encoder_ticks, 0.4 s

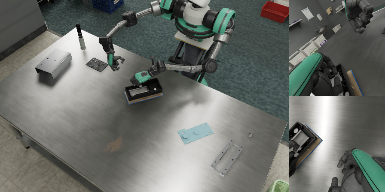R joints 81 43 -59 61 85 -100 47, 569 -273 145, -57 50 -65, 63 -25 -74, 16, tips 18 25 106, 17 68 107, 6 44 74, -10 40 66, -21 39 60. L joints 56 6 -50 78 35 -50 13, 614 -126 88, 17 -29 -94, -76 58 -31, 0, tips 18 -37 106, 18 -58 107, 7 -43 68, -10 -41 60, -21 -40 55. Torso joints 208. Base. Camera 1529 556 1349, -53 -35 -77, -55 83 -1
2975,2539,1375,2747,3013,913,2584,16,18,25,106,17,68,107,6,44,74,-10,40,66,-21,39,60,2687,2120,1480,2935,2441,1482,2198,0,18,-37,106,18,-58,107,7,-43,68,-10,-41,60,-21,-40,55,208,0,0,2048

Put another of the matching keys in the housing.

2975,2539,1375,2747,3013,913,2584,16,18,26,106,17,68,107,6,43,74,-10,40,66,-21,39,59,2678,2130,1481,2934,2469,1513,2167,0,18,-37,105,18,-57,106,6,-44,69,-10,-41,61,-21,-40,56,208,0,0,2048
